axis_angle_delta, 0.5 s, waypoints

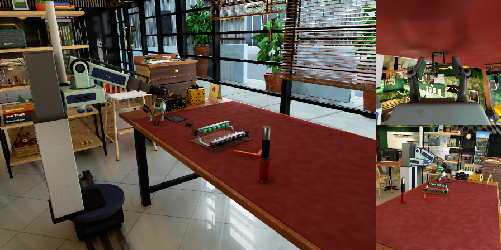R 463 -182 29, -48 -52 -71, 74 -68 0, 61. Base. Camera -262 -1909 593, 46 83 -31, 87 -50 -4

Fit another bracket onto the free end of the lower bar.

position: 0.0 -0.4 2.1; rotation: -0.25 -0.66 -0.71 0.4; gripper: 5.1
base: 0.0 0.0 0.0
